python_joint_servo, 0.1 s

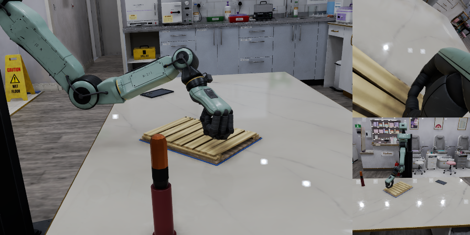R joints -6 31 81 -30 -85 34, 749 -20 40, -5 -13 -99, 82 -57 3, 0, tips 22 49 129, 25 64 130, 8 53 80, -13 50 71. Torso joints 548. Base. Camera 870 -999 445, -23 92 -32, 97 22 -5
arm.servo_j([-0.113, 0.540, 1.416, -0.520, -1.490, 0.597])
arm.gripper.move(0.000)
arm.move_thumb(0.022, 0.049, 0.129)
arm.move_index(0.025, 0.064, 0.130)
arm.move_middle(0.008, 0.053, 0.080)
arm.move_ring(-0.013, 0.050, 0.071)
torso.move(0.548)
base.move(0.000, 0.000, 0.000)

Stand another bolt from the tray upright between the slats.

arm.servo_j([-0.129, 0.556, 1.368, -0.529, -1.470, 0.625])
arm.move_thumb(0.023, 0.051, 0.127)
arm.move_index(0.026, 0.062, 0.129)
arm.move_middle(0.008, 0.053, 0.081)
arm.move_ring(-0.013, 0.050, 0.072)
